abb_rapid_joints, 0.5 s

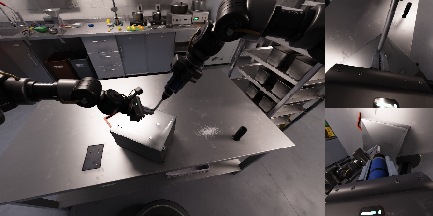R joints 113 24 -98 97 -57 27 -5, 539 -41 1181, 0 50 -87, 0 -87 -50, 37. L joints 91 37 -105 118 -30 -18 -96, 534 55 1037, 36 -65 -67, -93 -32 -19, 2. Torso joints 800. Base. Camera 131 0 1496, 68 0 -73, -1 -100 0
T_ROB_R: MoveAbsJ [112.5,24.2,-98.3,97.3,-56.6,26.8,-5.2], vmax, fine, tool0;
T_ROB_R: g_MoveTo 37.3;
T_ROB_L: MoveAbsJ [91.5,37.0,-105.0,118.0,-29.7,-18.1,-95.6], vmax, fine, tool0;
T_ROB_L: g_MoveTo 1.8;
Set_torso [800.1];
Set_base [0.0,0.0,0.0];

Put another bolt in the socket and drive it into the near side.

T_ROB_R: MoveAbsJ [111.5,23.7,-98.3,97.5,-56.1,25.5,-4.9], vmax, fine, tool0;
T_ROB_R: g_MoveTo 0.4;
T_ROB_L: MoveAbsJ [91.5,37.0,-104.9,118.0,-29.7,-18.2,-95.6], vmax, fine, tool0;
T_ROB_L: g_MoveTo 0.0;
